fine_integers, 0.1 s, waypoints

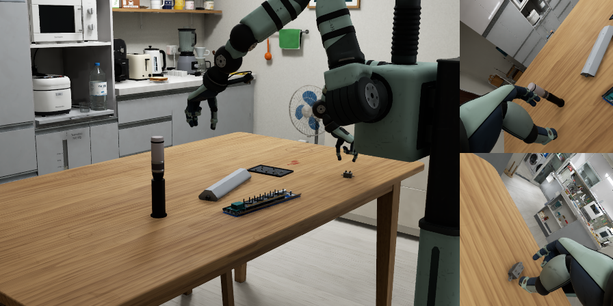R 440 -439 831, -1 1 -100, -96 -29 0, 24, tips 13 14 104, 13 64 106, 5 36 62, -8 34 56. L 469 291 1049, 0 0 -100, -100 -1 0, 55, tips 13 -6 104, 20 -73 105, 6 -73 105, -9 -34 55. Base. Camera -584 1413 1326, 63 -74 -23, -76 -65 1
43993,-43897,83059,-25204,18723,145,2414,1268,1355,10415,1288,6442,10568,502,3616,6249,-829,3393,5593,46916,29087,104881,22287,-22083,-4,5525,1296,-552,10450,2008,-7341,10522,561,-7333,10499,-861,-3379,5549,0,0,0

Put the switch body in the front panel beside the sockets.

43940,-43959,82558,-25226,18756,120,2403,1284,1352,10418,1304,6467,10533,497,3623,6293,-828,3393,5604,46910,29157,104849,22257,-22077,-59,5506,1300,-536,10448,2006,-7359,10522,558,-7349,10501,-865,-3422,5410,3,47,3
